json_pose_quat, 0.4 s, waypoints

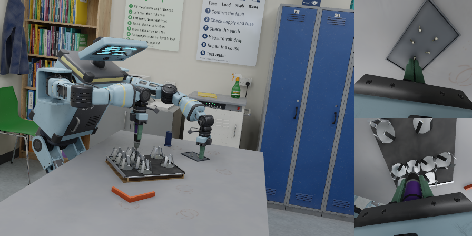R 486 -116 168, 1 1 -100, 81 -58 0, 33. L 669 291 15, -1 0 -100, -6 100 0, 2. Base. Camera 1483 -1686 649, -44 88 -20, 88 47 11
{"right": {"position": [0.486, -0.116, 0.168], "rotation": [0.002, -0.890, -0.457, -0.005], "gripper": 0.033}, "left": {"position": [0.669, 0.291, 0.015], "rotation": [0.003, 0.028, -1.000, 0.000], "gripper": 0.002}, "base": [0.000, 0.000, 0.000]}

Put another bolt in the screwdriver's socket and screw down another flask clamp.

{"right": {"position": [0.487, -0.115, 0.163], "rotation": [0.001, -0.890, -0.457, -0.004], "gripper": 0.000}, "left": {"position": [0.665, 0.289, 0.034], "rotation": [0.002, 0.037, -0.999, 0.010], "gripper": 0.000}}
